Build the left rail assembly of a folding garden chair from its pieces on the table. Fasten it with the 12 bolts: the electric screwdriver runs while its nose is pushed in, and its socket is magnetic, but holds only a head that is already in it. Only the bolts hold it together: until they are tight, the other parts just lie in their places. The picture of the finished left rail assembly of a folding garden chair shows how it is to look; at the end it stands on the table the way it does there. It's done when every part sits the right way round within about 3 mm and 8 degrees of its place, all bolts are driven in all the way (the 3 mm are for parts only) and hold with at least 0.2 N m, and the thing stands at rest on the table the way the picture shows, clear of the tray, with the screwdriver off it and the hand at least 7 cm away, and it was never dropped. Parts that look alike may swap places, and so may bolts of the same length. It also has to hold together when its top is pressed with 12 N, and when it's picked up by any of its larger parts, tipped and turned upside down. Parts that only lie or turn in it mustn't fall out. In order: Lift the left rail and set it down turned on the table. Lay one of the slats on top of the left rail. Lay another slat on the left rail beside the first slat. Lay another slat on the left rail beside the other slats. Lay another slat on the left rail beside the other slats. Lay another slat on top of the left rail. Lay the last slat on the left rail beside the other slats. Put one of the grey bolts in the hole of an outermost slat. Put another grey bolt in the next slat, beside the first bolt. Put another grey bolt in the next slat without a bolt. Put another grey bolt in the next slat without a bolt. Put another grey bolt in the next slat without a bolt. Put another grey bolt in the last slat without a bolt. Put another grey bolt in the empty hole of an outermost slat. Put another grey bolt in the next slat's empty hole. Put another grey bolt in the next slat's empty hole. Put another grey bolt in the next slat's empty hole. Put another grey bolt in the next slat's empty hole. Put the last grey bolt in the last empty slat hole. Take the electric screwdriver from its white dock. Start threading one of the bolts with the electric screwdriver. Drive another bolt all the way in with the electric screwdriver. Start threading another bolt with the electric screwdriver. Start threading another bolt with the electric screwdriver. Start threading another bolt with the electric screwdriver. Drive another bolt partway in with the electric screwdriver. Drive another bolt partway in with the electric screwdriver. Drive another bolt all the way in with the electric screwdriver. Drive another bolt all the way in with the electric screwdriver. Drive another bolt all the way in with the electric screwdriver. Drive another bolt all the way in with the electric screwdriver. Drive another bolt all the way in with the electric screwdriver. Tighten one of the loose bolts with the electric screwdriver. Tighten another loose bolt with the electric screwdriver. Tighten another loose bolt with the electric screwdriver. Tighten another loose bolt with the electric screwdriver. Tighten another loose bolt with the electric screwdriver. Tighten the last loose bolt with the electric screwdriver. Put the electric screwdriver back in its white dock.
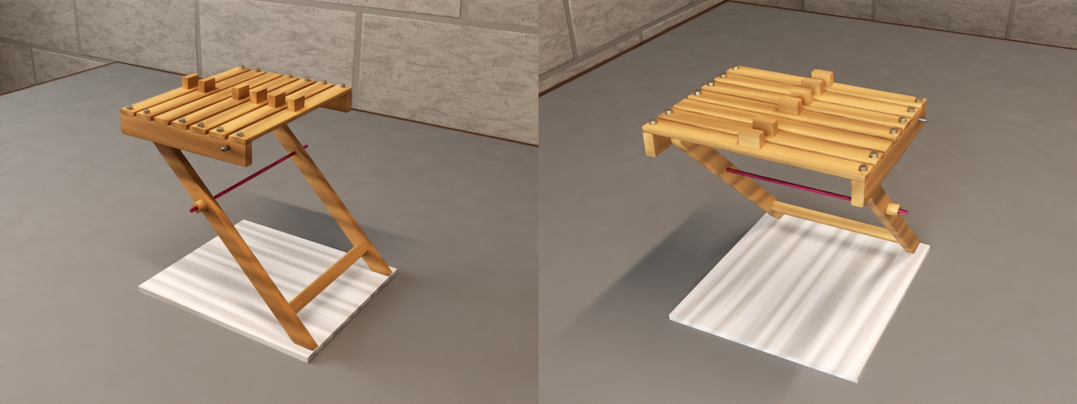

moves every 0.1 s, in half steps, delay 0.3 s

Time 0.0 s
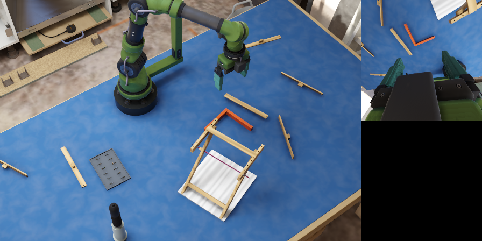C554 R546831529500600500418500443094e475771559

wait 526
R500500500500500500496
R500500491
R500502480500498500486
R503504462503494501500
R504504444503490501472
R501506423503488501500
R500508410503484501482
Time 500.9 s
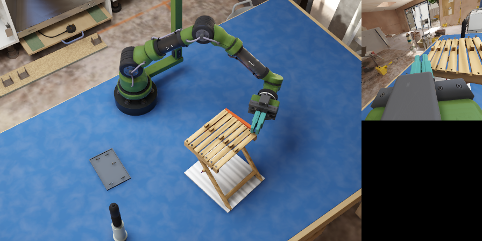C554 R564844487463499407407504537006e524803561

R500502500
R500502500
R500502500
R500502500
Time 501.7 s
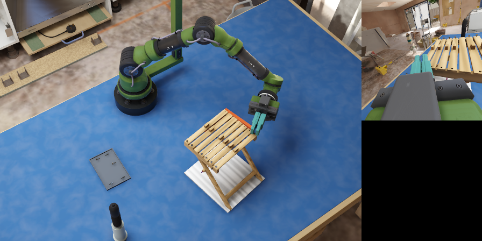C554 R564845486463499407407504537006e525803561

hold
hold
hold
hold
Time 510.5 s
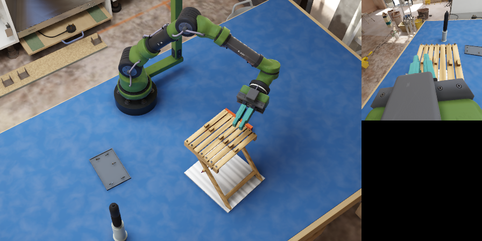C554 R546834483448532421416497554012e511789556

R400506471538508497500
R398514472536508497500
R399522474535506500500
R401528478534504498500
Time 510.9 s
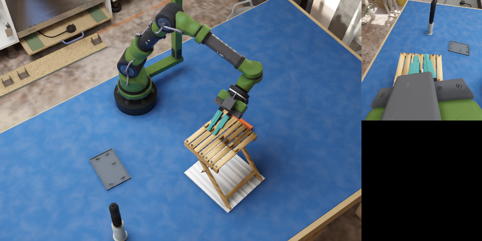C554 R525833477443556440421483559012e496779551

R401534484531504497500
R403540492530504494500
R404546496529504492500
R409552501526506489500
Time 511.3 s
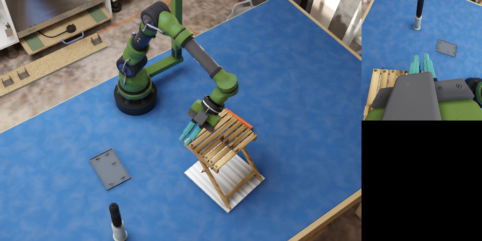C554 R504838471442570458423469556012e485775548

R415560504525508487500
R421568508521510482500
R429574511516514478500
R436580513512520473500
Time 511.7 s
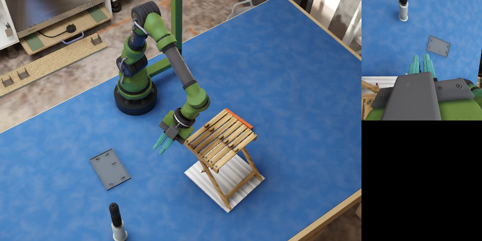C554 R484849471446581476422464552012e478773547

R442586512506524469500
R448588510498530466500
R448586505492534466500
R438578499487536471500
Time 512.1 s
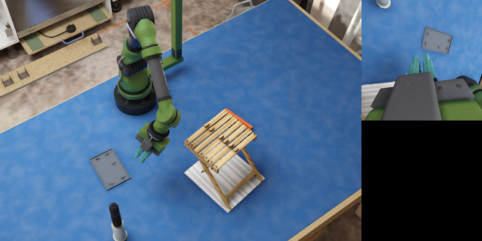C554 R468865473460591491423471557012e474773543

R431570493483534477500
R445564494485526485500
R466558497491516493500
R485544500
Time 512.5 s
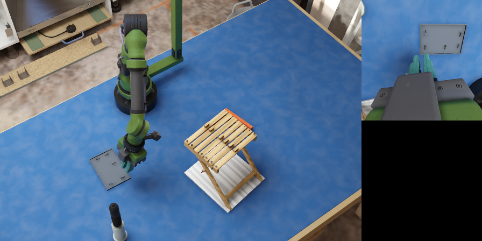C554 R456883473480598493436492576012e470775537

R496530500
R500516500
R500506500499500498500
hold
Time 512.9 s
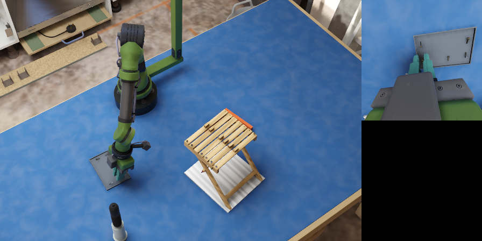C554 R449894473483598489444500583012e468778529

hold
hold
hold
hold
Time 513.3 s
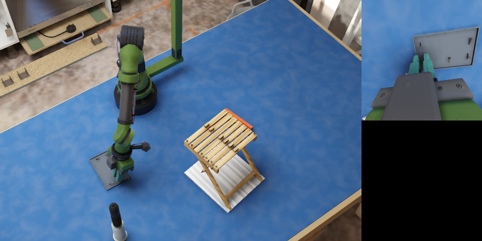C554 R449896473484598489444501583012e467779528

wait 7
R500506500500502500500
R502512499500506500500
R502512499500506500500
R500508500500504500497
R499506503500506500500
R498504505500512500500
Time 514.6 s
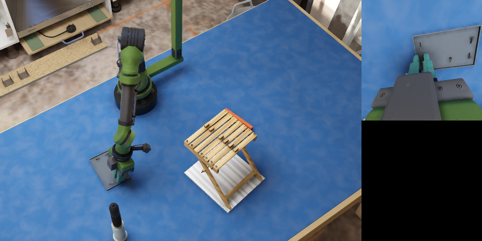C554 R450897473484598489446501584012e468780527

R498502505500514500500
R495500504501514502500
R497500503500516500500
R497500503500516500500
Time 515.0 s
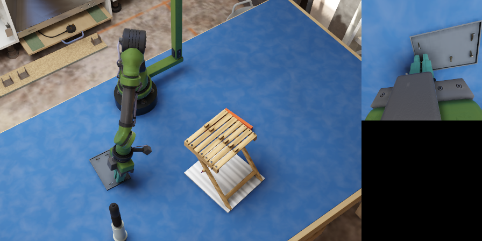C554 R449898473483598490452501587008e469780526

R499500503500510500500
hold
R500502500
hold
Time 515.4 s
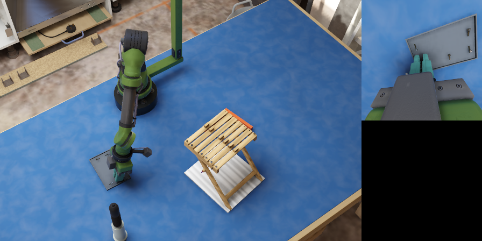C554 R449898474482598492461500592008e470781526

R500504500
R500504500
hold
hold
